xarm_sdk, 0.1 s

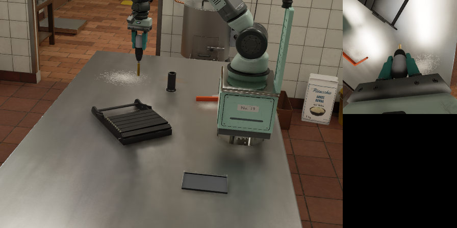R 459 -248 253, 0 0 -100, 99 -12 0, 34. Camera 143 1740 874, 7 -90 -42, -99 -11 6
arm.set_servo_cartesian([459.1, -248.3, 252.5, -179.9, -0.1, 83.3])
arm.set_gripper_position(306)

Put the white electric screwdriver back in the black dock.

arm.set_servo_cartesian([430.1, -290.8, 256.4, -179.9, -0.1, 75.9])
arm.set_gripper_position(0)
